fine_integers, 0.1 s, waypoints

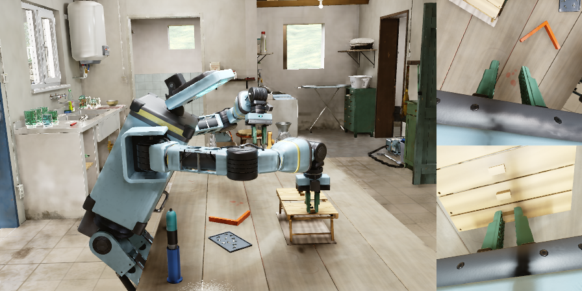R 622 -224 889, 0 -1 -100, 100 1 0, 17. L 468 165 1062, 0 -34 -94, -96 -28 10, 32. Base. Camera 320 -1632 1416, -2 98 -20, 100 1 -3
62152,-22409,88891,22088,22267,-75,1680,46829,16520,106242,22943,-16915,2949,3180,0,0,0

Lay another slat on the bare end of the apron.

62151,-22422,88761,22192,22150,-100,3180,46855,16481,106191,22970,-16932,2929,3180,-5,20,2
